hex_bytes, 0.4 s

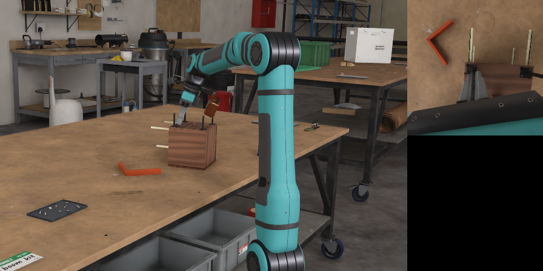R -80 380 2006, -32 95 2, 5 -1 100, 5. Base. Camera 555, 1 21 98, 100 -3 0

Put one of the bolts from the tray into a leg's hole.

7EC802841800800800FFF800800800
